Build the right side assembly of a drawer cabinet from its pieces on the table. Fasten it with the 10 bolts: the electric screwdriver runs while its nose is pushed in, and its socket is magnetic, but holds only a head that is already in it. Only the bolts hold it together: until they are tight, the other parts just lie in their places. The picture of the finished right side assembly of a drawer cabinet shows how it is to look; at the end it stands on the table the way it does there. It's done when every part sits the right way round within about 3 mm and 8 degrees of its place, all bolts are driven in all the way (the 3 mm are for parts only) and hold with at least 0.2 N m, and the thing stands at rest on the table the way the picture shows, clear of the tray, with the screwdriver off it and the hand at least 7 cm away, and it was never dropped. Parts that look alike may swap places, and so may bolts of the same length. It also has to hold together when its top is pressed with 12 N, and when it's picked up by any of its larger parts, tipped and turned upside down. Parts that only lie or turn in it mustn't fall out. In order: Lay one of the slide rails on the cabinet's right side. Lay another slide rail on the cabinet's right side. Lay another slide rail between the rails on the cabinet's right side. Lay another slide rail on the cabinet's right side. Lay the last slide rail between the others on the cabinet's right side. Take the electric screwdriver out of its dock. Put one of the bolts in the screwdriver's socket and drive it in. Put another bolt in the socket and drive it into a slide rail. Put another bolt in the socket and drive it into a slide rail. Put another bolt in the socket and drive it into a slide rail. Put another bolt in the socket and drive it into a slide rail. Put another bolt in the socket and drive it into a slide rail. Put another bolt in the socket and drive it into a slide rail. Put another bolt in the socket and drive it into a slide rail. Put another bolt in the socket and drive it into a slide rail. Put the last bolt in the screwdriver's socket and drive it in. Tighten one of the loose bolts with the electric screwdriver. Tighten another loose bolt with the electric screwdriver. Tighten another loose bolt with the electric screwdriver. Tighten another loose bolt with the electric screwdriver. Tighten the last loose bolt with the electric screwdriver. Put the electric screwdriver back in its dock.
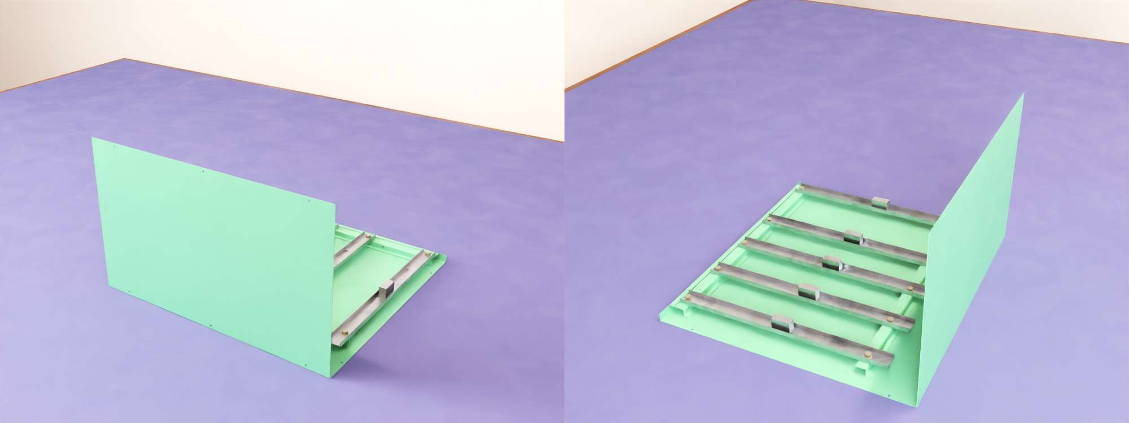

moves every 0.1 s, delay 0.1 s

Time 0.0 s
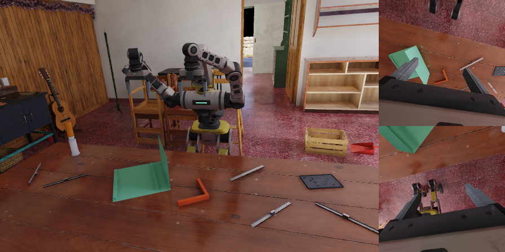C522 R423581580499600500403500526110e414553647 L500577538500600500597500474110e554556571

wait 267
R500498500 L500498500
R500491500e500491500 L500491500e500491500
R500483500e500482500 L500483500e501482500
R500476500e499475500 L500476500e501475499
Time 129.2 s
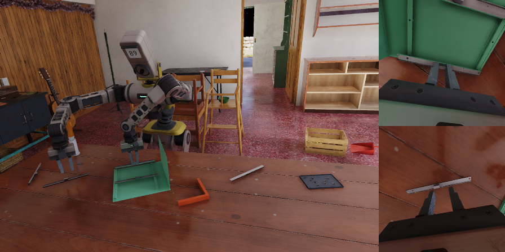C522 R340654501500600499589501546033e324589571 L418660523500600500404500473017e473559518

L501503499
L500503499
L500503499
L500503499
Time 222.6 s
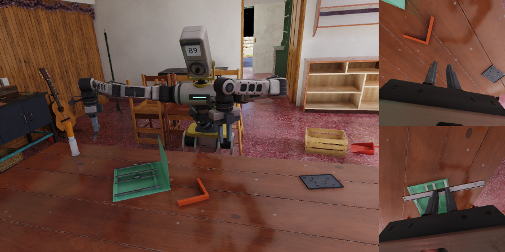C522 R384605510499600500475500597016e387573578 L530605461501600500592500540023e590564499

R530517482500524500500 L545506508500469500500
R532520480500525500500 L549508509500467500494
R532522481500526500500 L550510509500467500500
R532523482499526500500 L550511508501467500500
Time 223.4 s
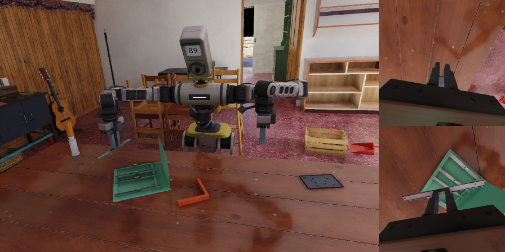C522 R410622494499600500547500588016e391576563 L570612467500600500521500598012e620572517

R528529484499526500500 L549515509501467499500
R526529484500526500500 L549515509501467499500
R523531484500527500500 L548516508500468500500
R521534486499526500500 L547517508500468500500
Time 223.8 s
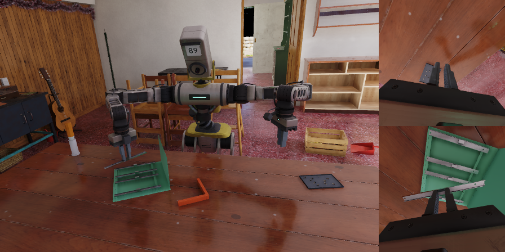C522 R423637486500600500580500560016e397580552 L594619472500600501466499594012e632580533

R518535488499524500500 L547517508500467500500
R514534491500520500500 L546518508500467499500
R509530495500513500500 L546520508500468499500
R504524498499506500500 L545522508500468500500
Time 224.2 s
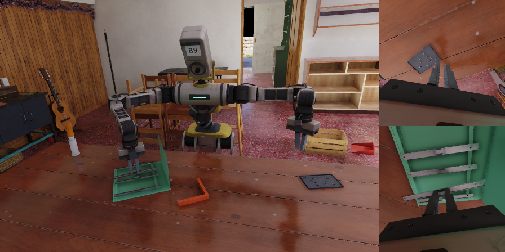C522 R430651482500600500595500531016e401586547 L614627475500600501426499567012e637586543

R501515499499502500500 L543523508500467500500
R500508500500501500500 L538524507500468499500
R500503500 L529525505500469499500
R500502500 L520522504500473500500
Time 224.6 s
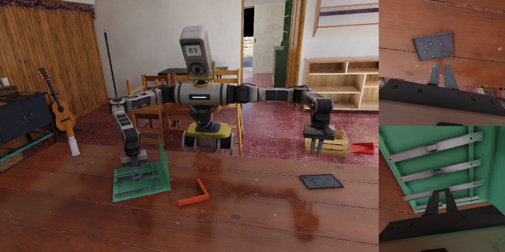C522 R431657481500600499596501528016e401588546 L630636478499600501405499530012e638588549

L510515502499481500500e501505504
Re500497500 L504508500499489500500
L501504500500495499500
hold
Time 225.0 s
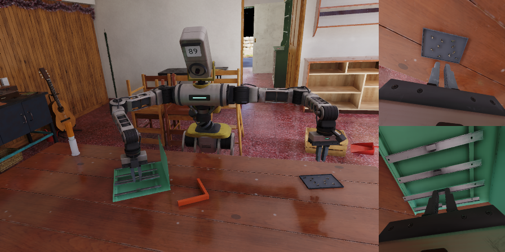C522 R431658481500600499596501528016e402588546 L636643479499600500400499499012e639589551

L500501500500500500500
hold
hold
hold
